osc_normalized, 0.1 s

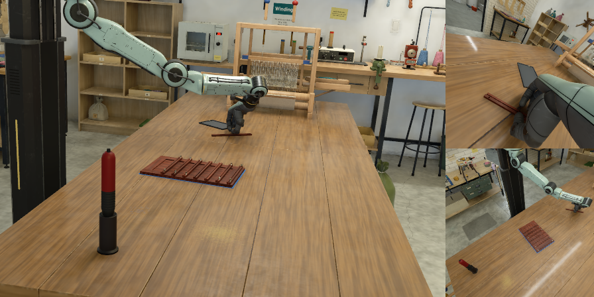R 591 368 11, -11 -8 -99, -58 81 0, 7, tips 23 37 128, 24 75 130, 8 52 89, -14 48 80. Base. Camera 1140 -1741 566, -26 93 -28, 96 29 7

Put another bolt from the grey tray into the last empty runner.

[0.000, -0.002, 0.080, 0.000, 0.000, 0.000, 0.87, 0.000, 0.000, 0.000, 0.000, 0.000, 0.000, 0.000, 0.000, 0.000, 0.000, 0.000, 0.000, 0.000, 0.000, 0.000]
